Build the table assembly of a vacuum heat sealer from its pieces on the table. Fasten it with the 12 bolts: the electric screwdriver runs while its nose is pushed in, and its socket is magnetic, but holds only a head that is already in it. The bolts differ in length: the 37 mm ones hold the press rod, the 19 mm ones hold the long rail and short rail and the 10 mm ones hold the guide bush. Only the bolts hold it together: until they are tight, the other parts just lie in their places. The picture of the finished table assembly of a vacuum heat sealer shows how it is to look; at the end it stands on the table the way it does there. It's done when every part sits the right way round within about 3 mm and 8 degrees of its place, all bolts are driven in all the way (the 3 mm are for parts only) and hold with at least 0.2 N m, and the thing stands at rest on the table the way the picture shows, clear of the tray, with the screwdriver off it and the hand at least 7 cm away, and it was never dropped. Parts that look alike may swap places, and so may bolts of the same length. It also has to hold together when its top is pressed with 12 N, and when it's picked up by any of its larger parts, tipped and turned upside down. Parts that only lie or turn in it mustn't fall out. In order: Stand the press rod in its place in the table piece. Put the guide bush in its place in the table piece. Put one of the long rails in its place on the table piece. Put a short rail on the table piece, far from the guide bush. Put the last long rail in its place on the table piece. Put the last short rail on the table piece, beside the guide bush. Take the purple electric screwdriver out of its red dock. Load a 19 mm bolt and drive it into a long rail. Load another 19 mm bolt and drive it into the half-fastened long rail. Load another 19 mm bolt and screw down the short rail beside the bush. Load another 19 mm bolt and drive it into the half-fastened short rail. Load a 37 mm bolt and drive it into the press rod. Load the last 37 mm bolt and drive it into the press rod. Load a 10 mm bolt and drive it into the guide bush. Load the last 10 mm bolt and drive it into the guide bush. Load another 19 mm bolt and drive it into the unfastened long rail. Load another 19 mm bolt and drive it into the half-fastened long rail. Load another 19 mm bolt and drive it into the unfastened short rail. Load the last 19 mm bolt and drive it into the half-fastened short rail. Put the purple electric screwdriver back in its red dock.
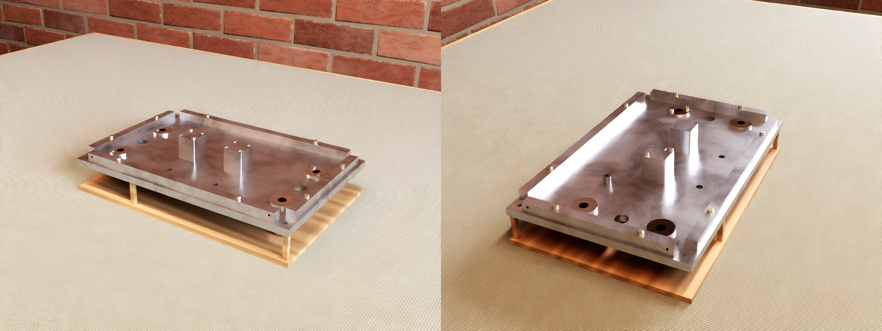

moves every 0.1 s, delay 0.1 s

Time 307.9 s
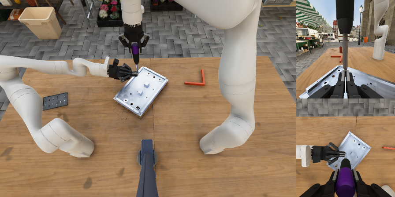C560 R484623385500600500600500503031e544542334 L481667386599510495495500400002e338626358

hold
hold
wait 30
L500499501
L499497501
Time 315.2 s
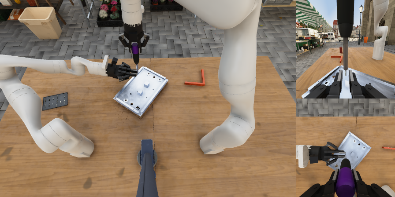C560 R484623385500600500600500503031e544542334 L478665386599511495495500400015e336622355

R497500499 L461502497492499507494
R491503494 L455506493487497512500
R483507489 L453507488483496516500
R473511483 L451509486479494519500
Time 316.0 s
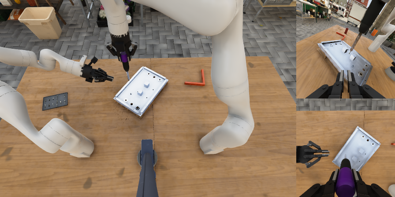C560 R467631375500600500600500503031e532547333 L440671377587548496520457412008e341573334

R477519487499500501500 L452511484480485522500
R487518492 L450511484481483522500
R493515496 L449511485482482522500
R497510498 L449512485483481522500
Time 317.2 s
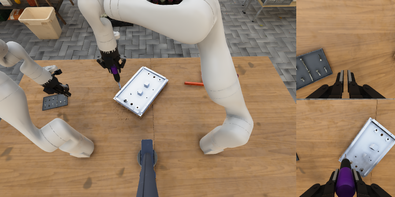C560 R458642370500600499600500503031e526550333 L376684357519598499598481505008e382538323

L467515491499483515500
L478518493500489511500
L488518495499494507500
L496514498
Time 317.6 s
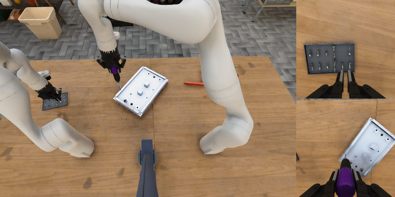C560 R458642370500600499600500503031e526550333 L364691354502600500596498526008e383540329

L500510500
hold
L500502500
hold
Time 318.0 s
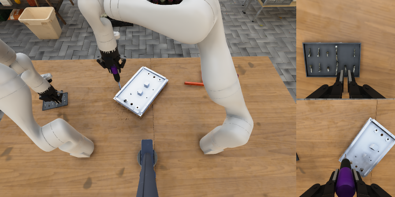C560 R458642370500600499600500503031e526550333 L363694354500600499596500527008e383541332

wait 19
R500500500
R500501501
R500503502
R500504502
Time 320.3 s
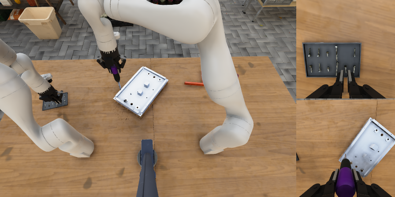C560 R458642370499600499600501503031e526551333 L363694354500600499596500527008e383541332

R500503501
R500502500
R500501500
R500502500
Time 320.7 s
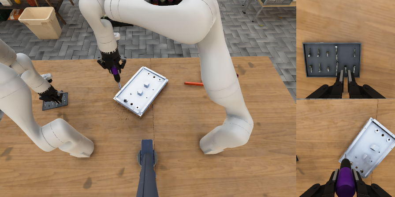C560 R458644370500600499600500503031e526551334 L363694354500600499596500527008e383541332

R500504500
R500505500
R500504500
hold
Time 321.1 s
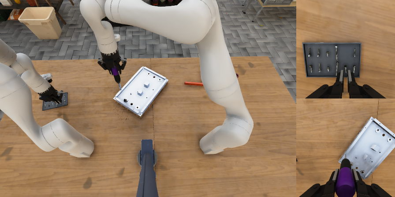C560 R458646370500600499600500503031e526551334 L363694354500600499596500527008e383541332

R500501500
R500501500
R500502500
R500502500
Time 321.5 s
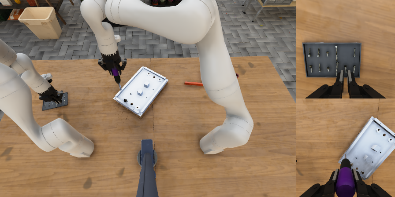C560 R458646370500600499600500503031e526551334 L363694354500600499596500527008e383541332

hold
R500499500
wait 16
R500500500
R500503500
R500506500
R500508500
R500508500
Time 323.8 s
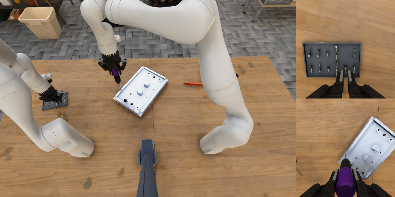C560 R457647371500600499600500503031e525552334 L363694354500600499596500527008e383541332

R500507500
R500508500
hold
hold
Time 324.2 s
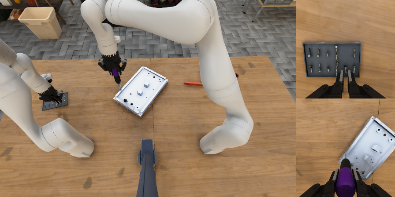C560 R457647371500600499600500503031e525552334 L363694354500600499596500527008e383541332

hold
hold
hold
hold
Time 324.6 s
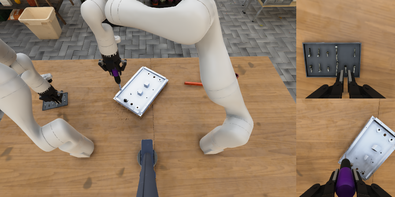C560 R457648371500600499600500503031e525552334 L363694354500600499596500527008e383541332

hold
R500507500
hold
R500508500
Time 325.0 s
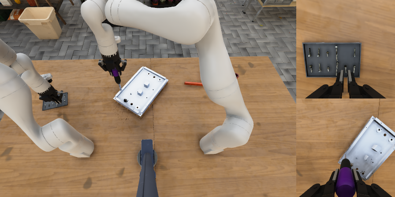C560 R457648371500600499600500503031e525552334 L363694354500600499596500527008e383541332

hold
hold
R501508500
hold
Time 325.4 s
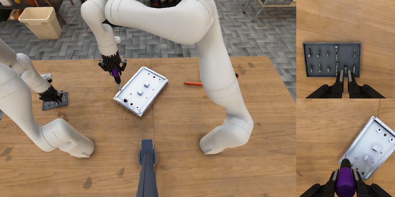C560 R457648371500600499600500503031e525552334 L363694354500600499596500527008e383541332

hold
hold
hold
hold
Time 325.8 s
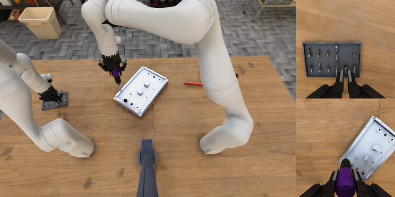C560 R458648371500600499600500503031e525552334 L363694354500600499596500527008e383541332

R500507500
hold
hold
hold
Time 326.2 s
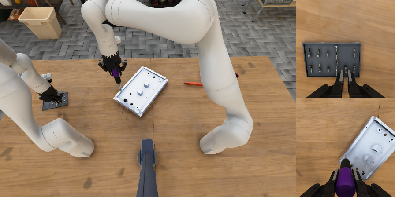C560 R457648371500600499600500503031e525552334 L363694354500600499596500527008e383541332

hold
hold
hold
hold
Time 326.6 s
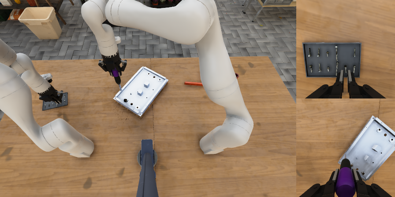C560 R457648371500600499600500503031e525552334 L363694354500600499596500527008e383541332

R500507500
hold
hold
R500508500
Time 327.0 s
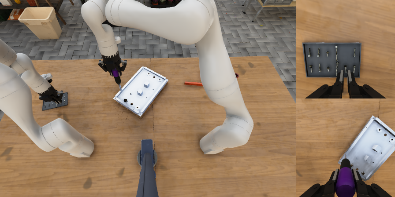C560 R457648371500600499600500503031e525552334 L363694354500600499596500527008e383541332

hold
hold
hold
hold
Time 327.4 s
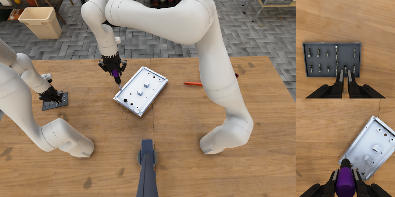C560 R457649371500600499600500503031e525552334 L363694354500600499596500527008e383541332

R501508500
hold
hold
hold
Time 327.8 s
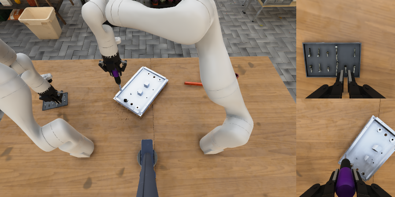C560 R457649371500600499600500503031e525552334 L363694354500600499596500527008e383541332

R500508500
hold
hold
hold
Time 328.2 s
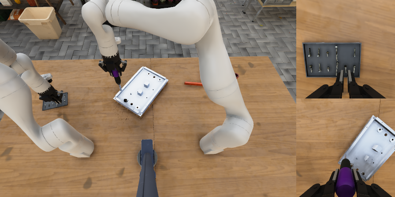C560 R457649371500600499600500503031e525552334 L363694354500600499596500527008e383541332

hold
hold
hold
L500502500500499500500
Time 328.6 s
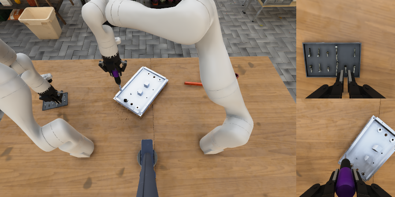C560 R457649370500600499600500504031e525552334 L363694354500600499596500527008e383541332

L500504499500497500500
L501507499500496500500
L501508499501496500500
L501508499
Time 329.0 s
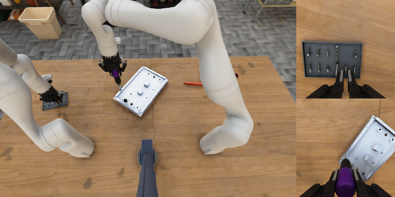C560 R457649371500600499600500503031e525552334 L363696354500600500595500531008e381543333

L500507499
L500505500
hold
L500502500500500500495
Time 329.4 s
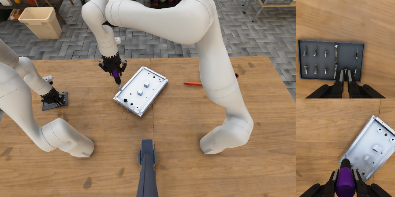C560 R457649371500600499600500503031e525552334 L364698353500600500595500532008e380544334

hold
L499502500
hold
hold
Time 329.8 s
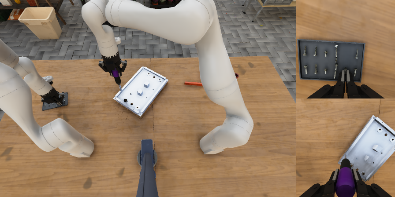C560 R457649371500600499600500503031e525552334 L363698353500600500595500533002e380544334

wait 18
R501508500
hold
hold
R500508500
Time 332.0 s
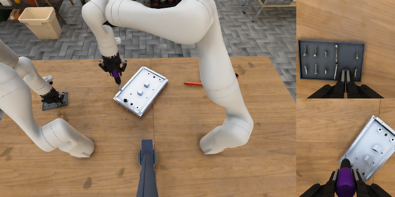C560 R457649371500600499600500503031e525552334 L363698353500600500595500533002e380544334

hold
hold
hold
L500502500
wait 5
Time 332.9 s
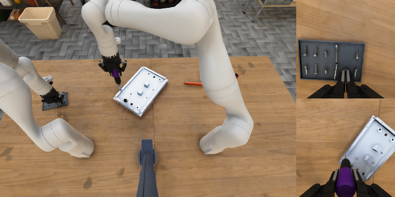C560 R457649371500600499600500503031e525552334 L363698353500600500595500533002e380544334

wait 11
R501506500 L500499500
R501504500 L500494500
R500499501 L503486502500502499500
R500493501 L509479504500504497500
R503484502 L519478506500510492500
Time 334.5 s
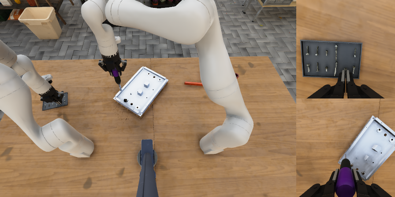C560 R457648371500600499600500503031e525552334 L365693354502600500595498530002e383541330

R507472504 L530479509500516488500
R514465509 L540483512501520484500
R522470513 L547488515503523481500
R530472518 L550491516505525479500
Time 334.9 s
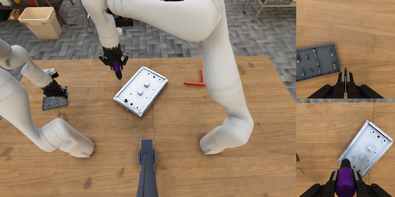C560 R463636374500600499600500503031e530548334 L380686358521598499598479503002e380539325

R536472521 L550491517507525478500
R538477520 L552492516510525477500
R536479519501500500500 L554493516512525477500
R528484515 L555492516513524477500
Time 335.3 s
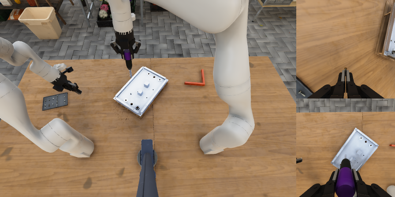C560 R478626382499600500600501503031e541543334 L402682365549587497581454464002e366546326

R520488511 L554490517515523476500
R511494506 L554489516517521476500
R505496503 L554489515519520476500
L554489515520518476500
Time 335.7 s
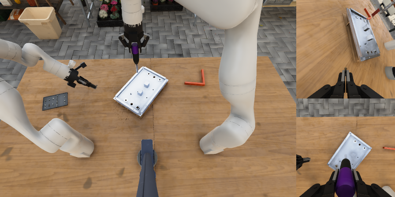C560 R484623386499600500600501503031e544541334 L425678372573568496547446430002e350561331

L554489516522517476500
L554488517523515476500
L555488517524513476500
L555489517525510476500
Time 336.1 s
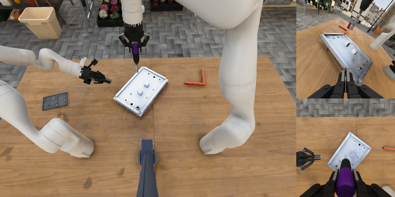C560 R484623386499600500600501503031e544541334 L447673379590542494512463408002e335588340

L554490516525508476500
L551491514522506479500
L548491511518504484500
L543493506512502489500e510547522
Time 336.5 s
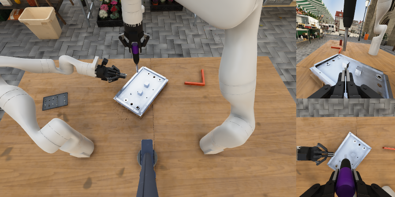C560 R484623386499600500600501503031e544541334 L469669385598517494495493400002e332620350

L535496503507500493500
L526499501
L517500499501499499500
L510500499
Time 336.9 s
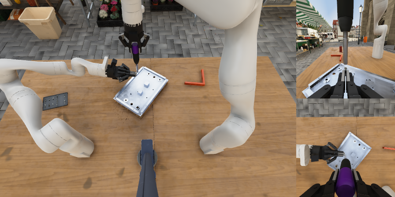C560 R484623386499600500600501503031e544541334 L480668386599511494494500400002e337629356

hold
hold
hold
hold
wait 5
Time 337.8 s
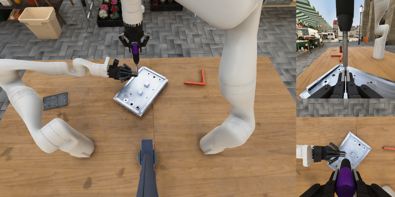C560 R484623386499600500600501503031e544541334 L481668386599511495495500400002e337630357

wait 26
L500498500
L499496501
L499494501
L499494501
L500494500
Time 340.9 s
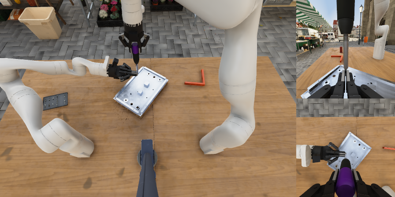C560 R484623386499600500600501503031e544541334 L481667386599511495495500400002e337628357

L500493499
L500492499
L500491500
L500495500
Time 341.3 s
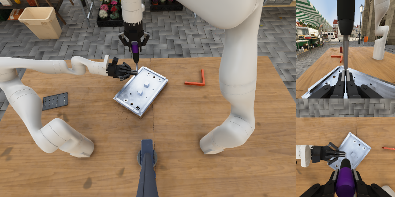C560 R484622386499600501600501503031e544541334 L481665386599512495495500400002e337626356

L500501499
R501506500499500499500 L500503499
hold
hold
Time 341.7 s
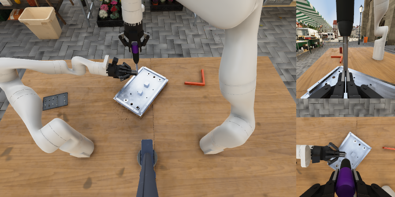C560 R484622386499600500600501503031e544541334 L481665386599511495495500400001e337627356

hold
hold
hold
hold
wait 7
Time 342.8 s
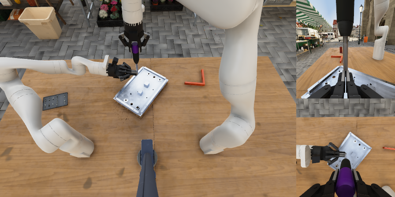C560 R484623386499600500600501503031e544541334 L481665386599511495495500400001e337627356

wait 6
L500500500500500499514
L500500500500500499509
hold
hold
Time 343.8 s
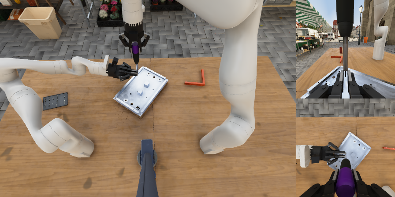C560 R484624386500600500600500503031e544542335 L481665386599511495494500400017e336628356

hold
hold
L499500500
R500499500 L498500500
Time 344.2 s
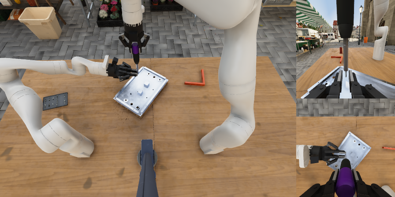C560 R484623386500600500600500503031e544542334 L481665386599511495495500400015e336628356

L493501501
L485501501500500501500
L474502501502500502500
R499500502 L464503499505501505500e486475480
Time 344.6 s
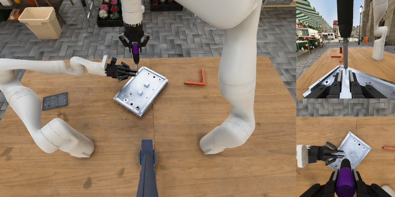C560 R484623386500600500600500503031e544542334 L476665386599511495495500400015e333625352

R499503507 L456506497508501508503
R498509515 L451507495513502512503
R498515524 L449510492516504516503
R497521533 L449510490518506518495e497442470
